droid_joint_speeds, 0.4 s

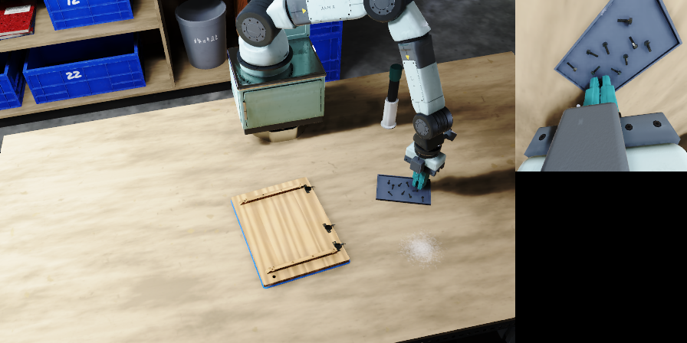R joints -54 64 -15 91 30 29 76, 376 326 19, 0 0 -100, -83 -56 0, 6. Camera 1352 -247 1173, -70 9 -71, 18 98 -6

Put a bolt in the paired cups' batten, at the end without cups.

[-0.16, 0.04, -0.23, 0.02, 0.40, 0.08, 0.89, 1.00]
